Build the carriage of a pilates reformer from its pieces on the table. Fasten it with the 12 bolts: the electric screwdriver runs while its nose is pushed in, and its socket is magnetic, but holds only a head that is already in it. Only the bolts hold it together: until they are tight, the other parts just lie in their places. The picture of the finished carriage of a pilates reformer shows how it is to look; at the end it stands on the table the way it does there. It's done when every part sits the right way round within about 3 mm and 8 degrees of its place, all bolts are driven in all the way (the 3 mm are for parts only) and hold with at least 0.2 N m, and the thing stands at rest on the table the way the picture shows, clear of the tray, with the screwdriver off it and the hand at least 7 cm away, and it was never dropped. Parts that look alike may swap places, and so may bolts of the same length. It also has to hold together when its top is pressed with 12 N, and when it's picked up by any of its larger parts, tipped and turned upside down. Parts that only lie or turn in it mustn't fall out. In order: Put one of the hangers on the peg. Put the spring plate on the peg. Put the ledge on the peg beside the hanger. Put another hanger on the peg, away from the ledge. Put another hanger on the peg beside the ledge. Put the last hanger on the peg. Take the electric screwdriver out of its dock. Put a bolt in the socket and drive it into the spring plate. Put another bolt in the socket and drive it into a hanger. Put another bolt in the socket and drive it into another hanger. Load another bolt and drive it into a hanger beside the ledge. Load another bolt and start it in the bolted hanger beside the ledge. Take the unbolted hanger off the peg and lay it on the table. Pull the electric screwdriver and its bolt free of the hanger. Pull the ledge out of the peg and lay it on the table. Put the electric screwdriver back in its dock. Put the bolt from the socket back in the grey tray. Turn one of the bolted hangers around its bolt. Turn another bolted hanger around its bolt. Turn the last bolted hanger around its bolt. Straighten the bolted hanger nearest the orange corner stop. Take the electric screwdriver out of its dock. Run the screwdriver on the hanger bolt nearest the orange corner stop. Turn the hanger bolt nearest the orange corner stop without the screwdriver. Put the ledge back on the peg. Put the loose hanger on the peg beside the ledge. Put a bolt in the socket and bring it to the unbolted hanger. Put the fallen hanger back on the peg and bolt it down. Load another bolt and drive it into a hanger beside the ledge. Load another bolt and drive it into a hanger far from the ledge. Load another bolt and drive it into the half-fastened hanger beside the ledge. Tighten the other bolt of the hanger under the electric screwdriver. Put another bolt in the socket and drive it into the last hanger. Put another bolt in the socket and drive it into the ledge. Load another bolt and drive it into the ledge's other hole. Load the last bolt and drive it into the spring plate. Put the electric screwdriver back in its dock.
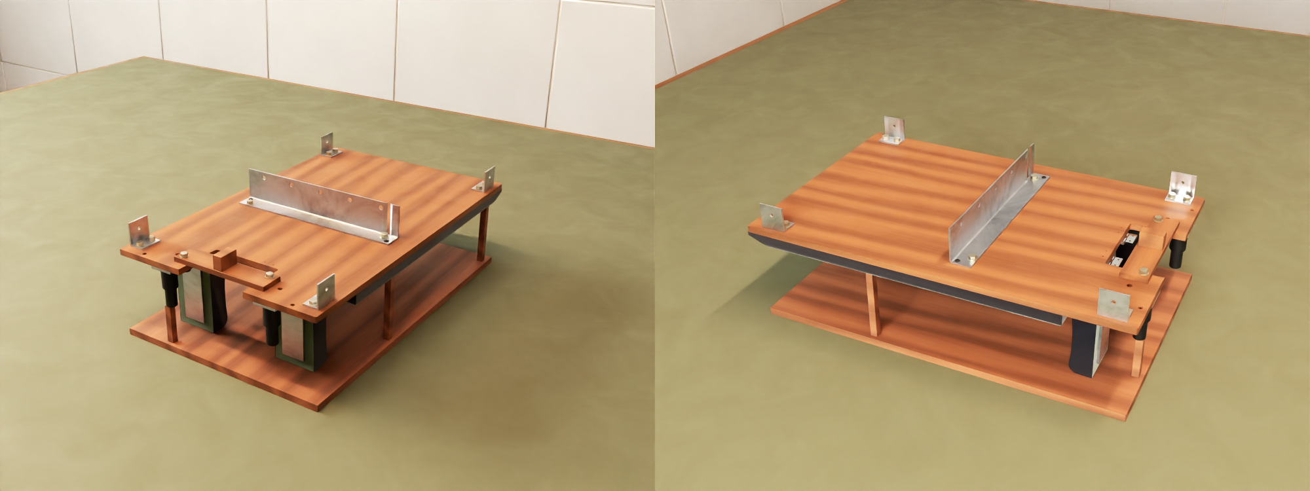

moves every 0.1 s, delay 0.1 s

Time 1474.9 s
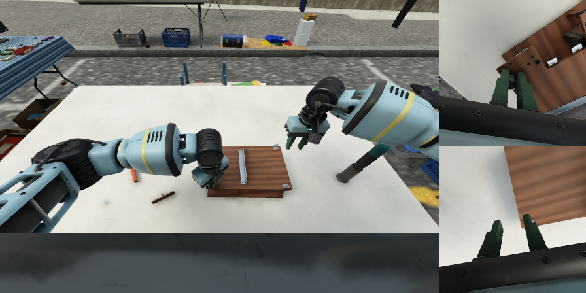C552 R567614337501600501400501501034e620557281 L493634310500600500580500560013e417576296

L501500500500517500500
L501500500500517500500
L501500501500517500500
L501500501500517500500
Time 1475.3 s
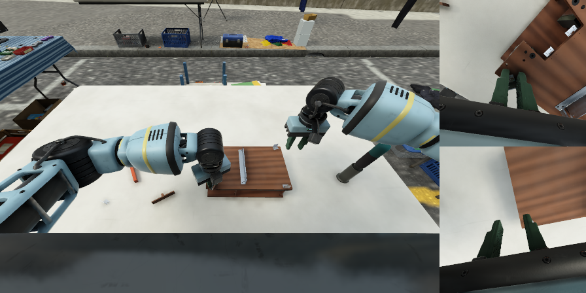C552 R567614337501600501400501501034e620557281 L494634310500600500593500538013e418575297

L501500500500517500500
L501500500500517500500
L501500500500517500500
L501500500500517500500
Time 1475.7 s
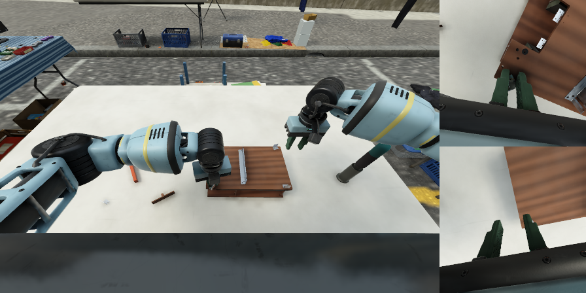C552 R567614337501600501400501501034e620557281 L494634310500600500599500516013e418573297

L501500499500516500500e500493503
L500498500500511500500
L500495500
L500491500
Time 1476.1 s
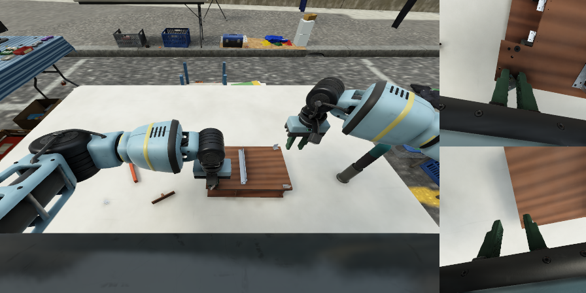C552 R567614337501600501400501501034e620557281 L494633310500600501600500497013e418571298

L500487500
L500483499
L500481497
L500482495
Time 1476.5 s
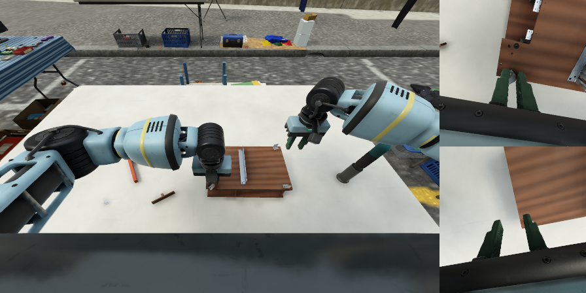C552 R567614337501600501400501501034e620557281 L494626310500600501600500497013e418568299

L499485495
L500489497
L500493498
hold
